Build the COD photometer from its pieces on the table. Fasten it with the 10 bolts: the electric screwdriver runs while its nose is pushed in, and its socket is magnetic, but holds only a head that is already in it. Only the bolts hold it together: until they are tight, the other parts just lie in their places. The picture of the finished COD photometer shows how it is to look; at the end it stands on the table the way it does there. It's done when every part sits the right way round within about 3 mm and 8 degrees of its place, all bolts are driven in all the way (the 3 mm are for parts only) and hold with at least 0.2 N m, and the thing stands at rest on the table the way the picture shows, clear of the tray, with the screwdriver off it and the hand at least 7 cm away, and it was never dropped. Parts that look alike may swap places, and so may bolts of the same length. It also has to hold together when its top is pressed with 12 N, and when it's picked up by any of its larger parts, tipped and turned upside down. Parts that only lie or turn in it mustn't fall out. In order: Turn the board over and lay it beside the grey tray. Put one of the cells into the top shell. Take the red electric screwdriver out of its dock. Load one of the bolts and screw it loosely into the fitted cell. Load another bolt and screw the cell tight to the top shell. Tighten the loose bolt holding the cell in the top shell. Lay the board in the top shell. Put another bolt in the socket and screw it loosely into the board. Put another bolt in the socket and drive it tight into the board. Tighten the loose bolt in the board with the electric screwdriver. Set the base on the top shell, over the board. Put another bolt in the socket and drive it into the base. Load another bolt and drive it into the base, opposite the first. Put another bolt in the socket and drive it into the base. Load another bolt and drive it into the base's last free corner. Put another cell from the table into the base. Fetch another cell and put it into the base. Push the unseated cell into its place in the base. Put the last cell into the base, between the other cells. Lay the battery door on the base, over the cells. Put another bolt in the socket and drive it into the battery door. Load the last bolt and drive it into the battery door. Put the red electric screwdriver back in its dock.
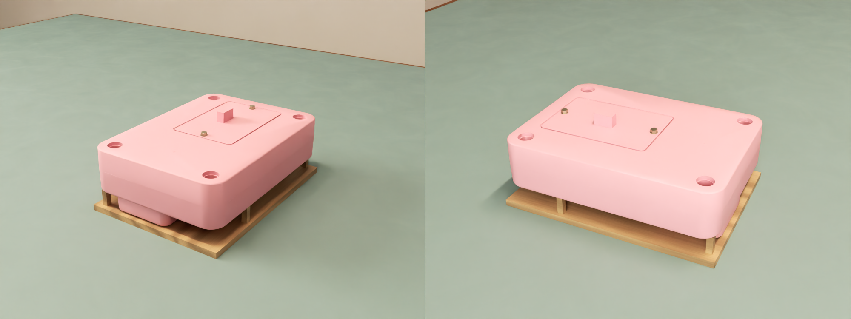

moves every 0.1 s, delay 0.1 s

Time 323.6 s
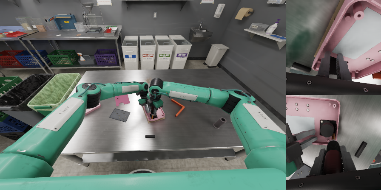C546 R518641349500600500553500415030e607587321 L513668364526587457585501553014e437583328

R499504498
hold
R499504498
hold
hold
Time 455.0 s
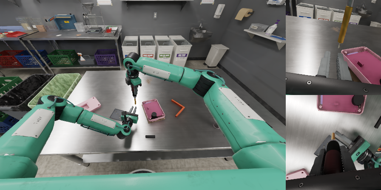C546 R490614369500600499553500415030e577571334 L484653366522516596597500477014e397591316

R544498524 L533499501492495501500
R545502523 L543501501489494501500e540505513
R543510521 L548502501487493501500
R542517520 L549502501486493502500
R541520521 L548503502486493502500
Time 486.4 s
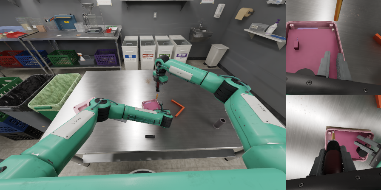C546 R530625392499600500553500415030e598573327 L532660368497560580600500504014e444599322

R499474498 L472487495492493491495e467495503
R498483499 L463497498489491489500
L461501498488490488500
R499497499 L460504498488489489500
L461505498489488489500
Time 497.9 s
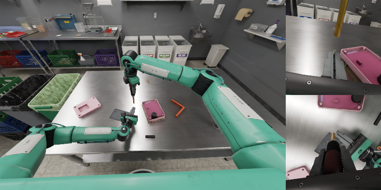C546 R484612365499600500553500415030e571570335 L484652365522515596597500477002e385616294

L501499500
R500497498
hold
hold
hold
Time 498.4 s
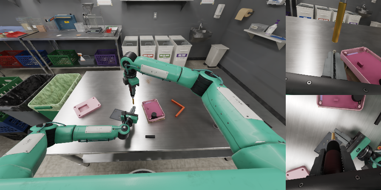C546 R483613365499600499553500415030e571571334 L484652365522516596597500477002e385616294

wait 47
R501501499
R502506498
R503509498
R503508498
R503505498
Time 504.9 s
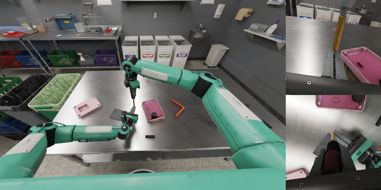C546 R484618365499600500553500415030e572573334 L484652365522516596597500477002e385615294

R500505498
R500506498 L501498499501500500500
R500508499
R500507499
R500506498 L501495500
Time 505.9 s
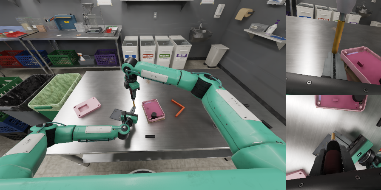C546 R484619365499600500553500415030e572574334 L484652365522516596597500477001e385616294

hold
hold
hold
hold
hold
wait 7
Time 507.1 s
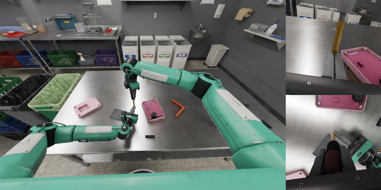C546 R484619365500600500553500415030e572574334 L484652365522516596597500477001e385616294

L501498499501500500514
L501498499501500500513
hold
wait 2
R501498499
L500500499
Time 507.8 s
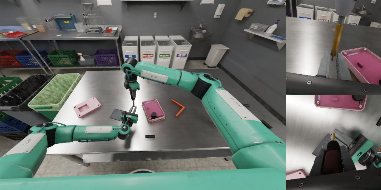C546 R484620364499600499553500415030e572574334 L484652365522515596597500477014e385616294

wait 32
R501496499
R500487499
R503479497
R516480491
R530488485 L501499500498500499500
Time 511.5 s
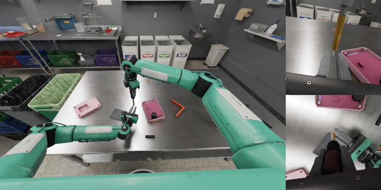C546 R485615364499600500553500415030e574572334 L484652365522515596597500477014e385616294

R541499481 L503500506493501495500
R545509479 L504501513486502489500e497488507
R543520480 L503503520479502484500
R538527482499500499500 L504503522473502481500
R529529486 L505503521470501480500
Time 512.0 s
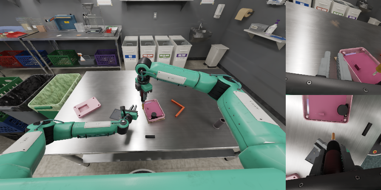C546 R505619355499600500553501415030e596577328 L485654372529533590595478478014e383610298

R520527490 L506502518469500480500
R510524494 L508502517468498481500
R503520498 L511502514468496483500e510465527
R500512499 L513502512467494485500
L515502509466493488500
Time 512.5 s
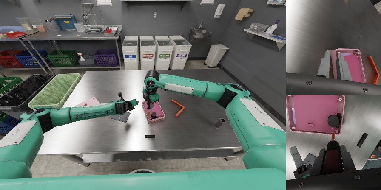C546 R512633352500600499553499415030e601583325 L489656382543564563580441505014e386594309

L517501506465491490500
L519500503465490491500
L521500499465489493500
L523498497465489496500
L526498496465488498500
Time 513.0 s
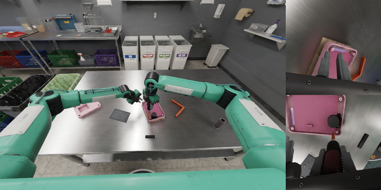C546 R512633351500600499553499415030e601583325 L499657385548584524565447555014e401585320

L528498495464487500500
L529499493466488503500
L529501491469489504500
L523510490478492504500
L515519492487495503500
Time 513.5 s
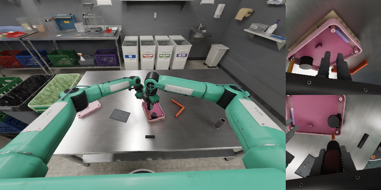C546 R512633351499600499553499415030e601583324 L513657382545587481550493586014e427589326

L508523494
L504521496499499500500
L501512498
hold
hold
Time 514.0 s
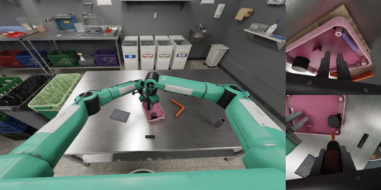C546 R512633351499600499553500415030e601583324 L517667380544586476547500588014e434594325

hold
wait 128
R500499499
R500502499
R500504499
R500503499
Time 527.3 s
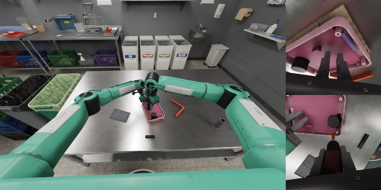C546 R512634351499600499553500415030e601583324 L517667380544587476547500588014e434594325

hold
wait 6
R499499498
R499500498
R499501499
R499501500
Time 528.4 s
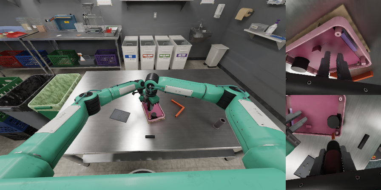C546 R512635351499600499553500415030e601584324 L517667380544587476547500588014e434594325

R499502500
R499503499
R499504499
R500505499
R500505499
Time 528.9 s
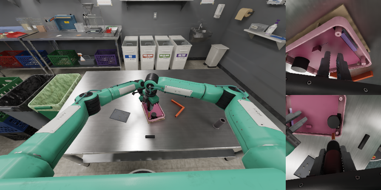C546 R512636352500600499553499415030e600584325 L517667380544587476547500588014e434594325

R500498499
hold
R499495499
hold
hold
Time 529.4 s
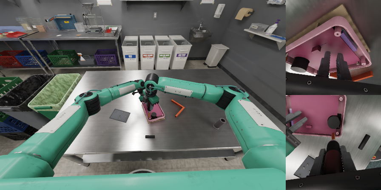C546 R512636351499600499553500415030e601584324 L517667380544587476547500588014e434594325

hold
hold
hold
R500500498
R500501498
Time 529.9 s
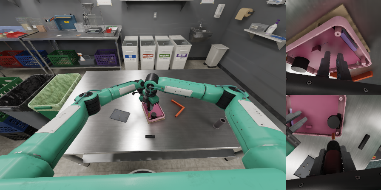C546 R512636351500600499553500415030e601584324 L517667380544587476547500588014e434594325

R500503499
R499502499
R499501499
R499500500
R498499501
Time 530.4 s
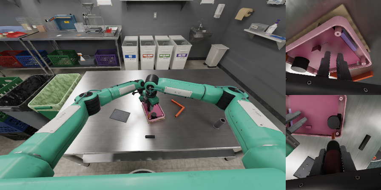C546 R512637351500600499553500415030e601585324 L517667380544587476547500588014e434594325

R497499500
R497499498
R498500496
R499500495
R501500496
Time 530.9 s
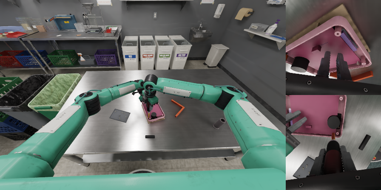C546 R511637351501600500553499415030e600585324 L517667380544587476547500588014e434594325

R502500497
R502501499
R501501500
R500501501
R499501502
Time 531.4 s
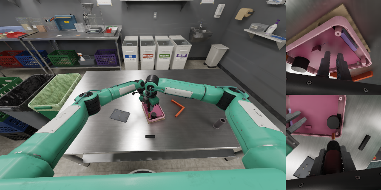C546 R512637351499600500553500415030e601585324 L517667380544587476547500588014e434594325

R498501501
R498500500
R498500498
R499501497
hold
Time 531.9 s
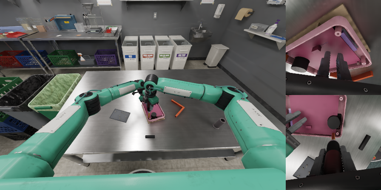C546 R512637352500600499553499415030e600585324 L517667380544587476547500588014e434594325

hold
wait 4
R499502498
R499503498
R499504498
hold
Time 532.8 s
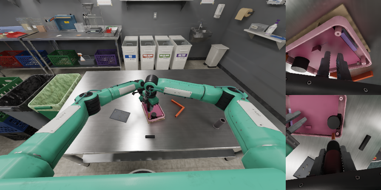C546 R512638351500600500553500415030e600585324 L517667380544587476547500588014e434594325

hold
hold
hold
hold
hold
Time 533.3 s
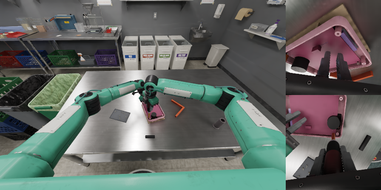C546 R512638351500600500553500415030e600585324 L517667380544587476547500588014e434594325

hold
hold
hold
hold
hold
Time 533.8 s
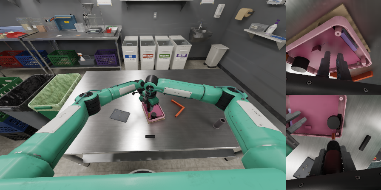C546 R512638351500600500553500415030e600585324 L517667380544587476547500588014e434594325

hold
hold
hold
hold
hold
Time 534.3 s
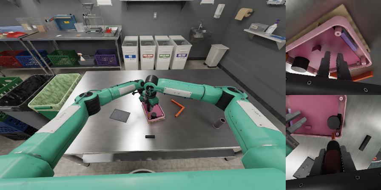C546 R512638351500600500553500415030e600585324 L517667380544587476547500588014e434594325

hold
hold
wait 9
R499503498
R499504498
hold
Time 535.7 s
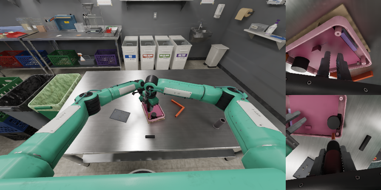C546 R512638351500600500553500415030e600585324 L517667380544587476547500588014e434594325

hold
R499504498
hold
hold
R499504498
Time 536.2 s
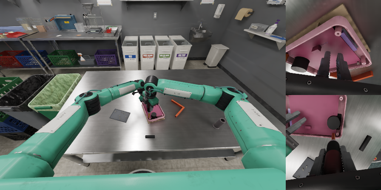C546 R512639351500600500553500415030e600585324 L517667380544587476547500588014e434594325

hold
hold
hold
R499504498
hold
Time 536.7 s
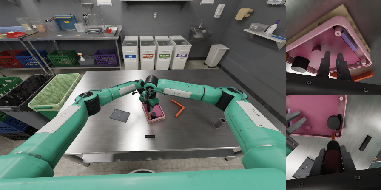C546 R512639351500600500553500415030e600586324 L517667380544587476547500588014e434594325

hold
R499504498
hold
hold
R499504498
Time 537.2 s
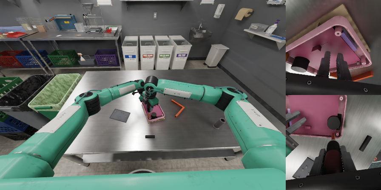C546 R512639352500600500553500415030e600586324 L517667380544587476547500588014e434594325

hold
R499505498
hold
R499504498
hold
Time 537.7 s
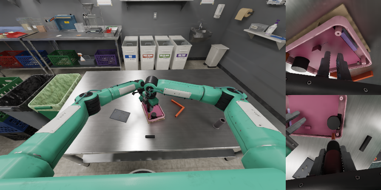C546 R512639352500600500553500415030e600586324 L517667380544587476547500588014e434594325

hold
R499504498
hold
hold
R499504498
